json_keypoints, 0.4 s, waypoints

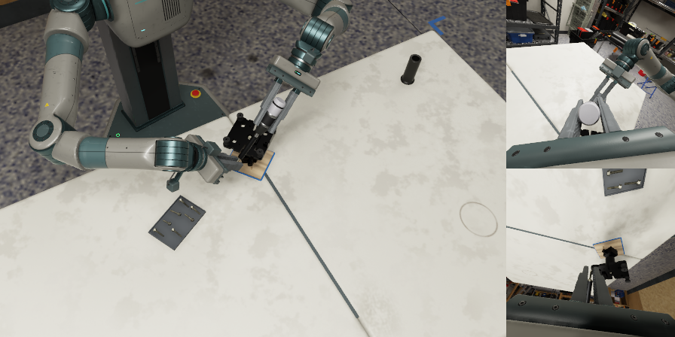R 698 -112 950, 0 66 -75, -100 0 0, 12. L 703 -19 1056, 24 -78 -58, -68 -56 47, 33. Base. Camera 1322 -527 2128, -42 32 -85, 59 81 1
{"right": {"points": [698.8, -190.9, 1040.1, 714.1, -112.0, 949.6, 682.3, -112.1, 949.7]}, "left": {"points": [674.5, 74.3, 1125.5, 685.1, -34.2, 1068.7, 721.1, -4.8, 1043.8]}, "base": [0.0, 0.0, 0.000]}

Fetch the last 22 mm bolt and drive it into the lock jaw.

{"right": {"points": [677.3, -249.0, 1001.0, 695.1, -199.1, 892.2, 665.8, -187.8, 897.2]}, "left": {"points": [629.5, 57.7, 1175.3, 660.9, -12.3, 1081.1, 676.7, 20.0, 1069.9]}, "base": [0.1, 0.0, 0.000]}
